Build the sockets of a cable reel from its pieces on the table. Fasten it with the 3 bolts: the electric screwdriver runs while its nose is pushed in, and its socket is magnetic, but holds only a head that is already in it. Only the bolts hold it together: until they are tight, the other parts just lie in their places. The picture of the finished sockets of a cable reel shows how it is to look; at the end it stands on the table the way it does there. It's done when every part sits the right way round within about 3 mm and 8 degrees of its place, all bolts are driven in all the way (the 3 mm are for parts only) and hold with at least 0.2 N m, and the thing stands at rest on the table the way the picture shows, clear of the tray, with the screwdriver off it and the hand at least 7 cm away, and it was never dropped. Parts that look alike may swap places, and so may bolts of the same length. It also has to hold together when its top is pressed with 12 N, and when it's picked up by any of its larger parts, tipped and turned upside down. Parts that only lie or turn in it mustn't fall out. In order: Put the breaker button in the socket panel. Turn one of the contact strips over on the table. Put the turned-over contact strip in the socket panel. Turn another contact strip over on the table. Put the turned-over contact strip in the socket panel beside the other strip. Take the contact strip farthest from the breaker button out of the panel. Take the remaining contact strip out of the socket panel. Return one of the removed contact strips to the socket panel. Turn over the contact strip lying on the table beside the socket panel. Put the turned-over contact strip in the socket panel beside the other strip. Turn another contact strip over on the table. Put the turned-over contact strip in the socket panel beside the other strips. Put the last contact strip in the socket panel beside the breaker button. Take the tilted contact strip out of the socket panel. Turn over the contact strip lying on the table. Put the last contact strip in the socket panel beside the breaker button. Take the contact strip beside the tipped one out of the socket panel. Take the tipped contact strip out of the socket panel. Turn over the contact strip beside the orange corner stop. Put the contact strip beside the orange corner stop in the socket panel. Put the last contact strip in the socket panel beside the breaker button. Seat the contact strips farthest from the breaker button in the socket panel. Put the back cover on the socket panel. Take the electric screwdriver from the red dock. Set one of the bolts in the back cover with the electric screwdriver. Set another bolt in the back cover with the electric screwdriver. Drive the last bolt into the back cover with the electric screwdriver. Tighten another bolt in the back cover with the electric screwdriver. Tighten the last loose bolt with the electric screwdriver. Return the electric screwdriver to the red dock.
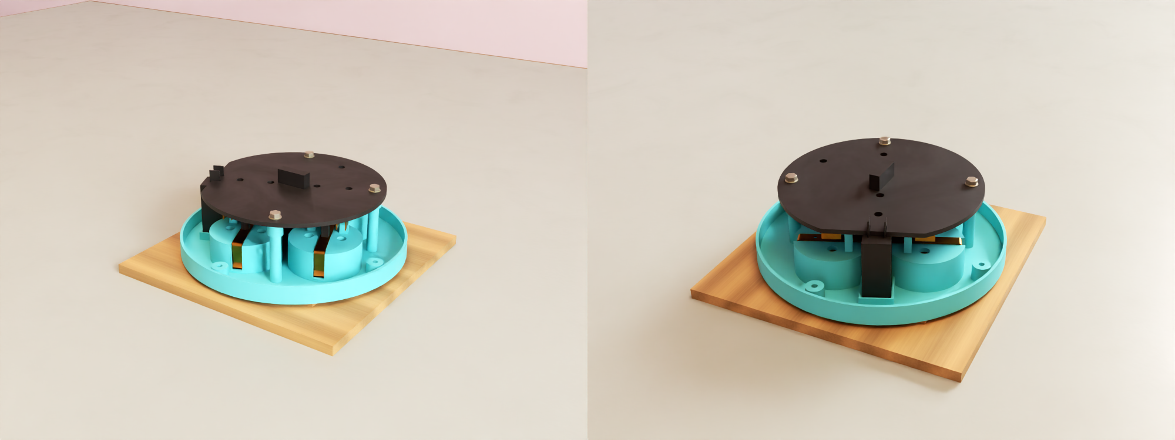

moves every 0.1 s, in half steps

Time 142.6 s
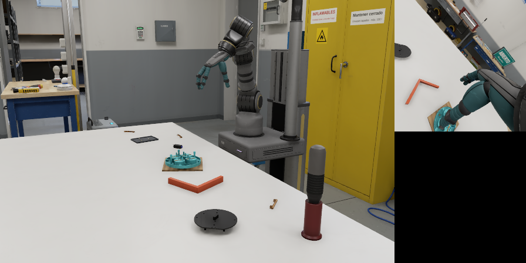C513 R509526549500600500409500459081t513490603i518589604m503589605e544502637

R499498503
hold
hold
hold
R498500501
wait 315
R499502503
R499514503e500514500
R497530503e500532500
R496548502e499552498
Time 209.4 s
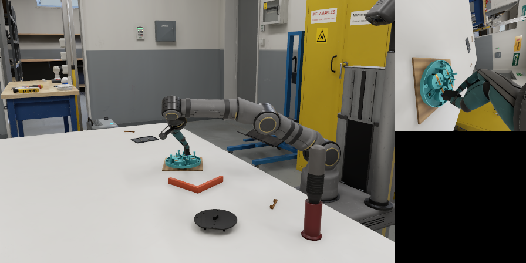C513 R485583570548585522460499592005t513527604i513550605m505538552e552553544

hold
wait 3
R500504496506500500500
R503512490516500496500
R502524484525500492500
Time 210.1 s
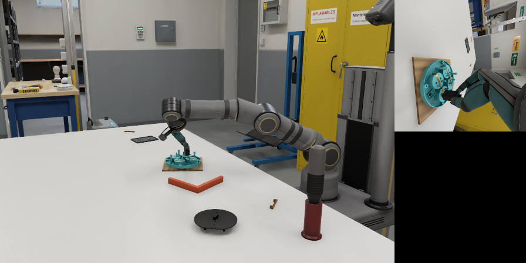C513 R485584570549584524460496592005t513527604i513550605m505538552e552554543

R502534480532500487500
R500536483532500487500
R497534488528500489500
R497526497519500492500
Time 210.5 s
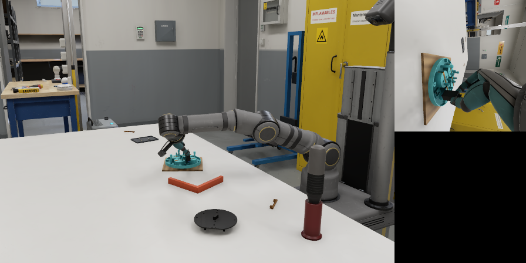C513 R485589567554575538460483590005t513527604i513550605m505538552e550560539

R498520505
R497514510
R497514508
hold
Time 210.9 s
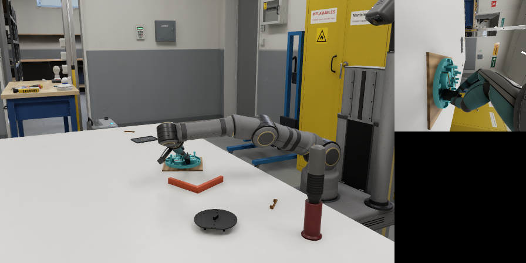C513 R485592568555572541460480589005t513527604i513550605m505538552e549563538

hold
hold
R500500500
hold
hold
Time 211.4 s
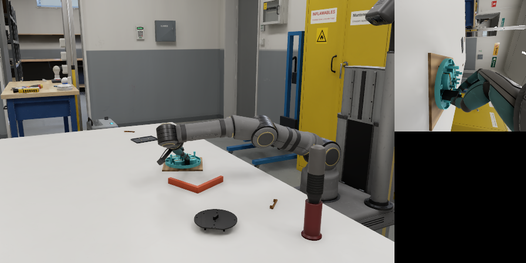C513 R484593568555572541459480589004t513527604i513550605m505538552e549563538

hold
hold
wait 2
R501502502
hold
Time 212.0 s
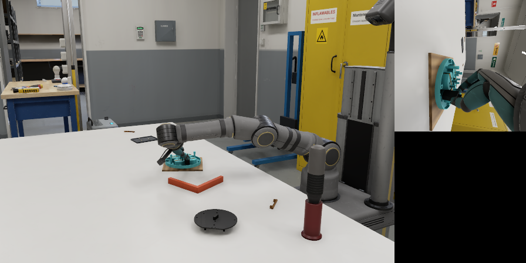C513 R485593568555572541459480589004t513527604i513550605m505538552e549563538

hold
R500502500
R497502499
hold
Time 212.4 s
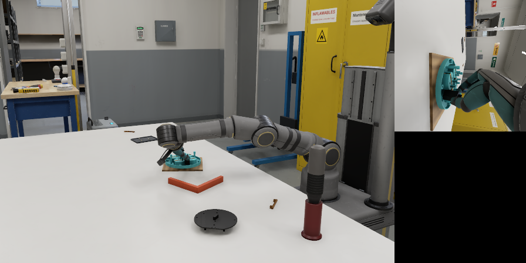C513 R484593568555573541459480589004t513527604i513550605m505538552e549563538

R497502497t504524490
R498500496
R498500496
R498500496
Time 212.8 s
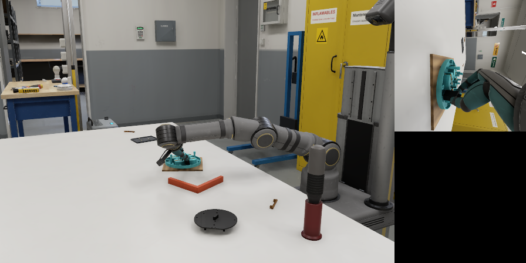C513 R484593567555573541459480589005t514527604i513550605m505538552e548564538

R497500497
R497500499497500499500
R499500503491500504500
R502498506481500508500t502524490
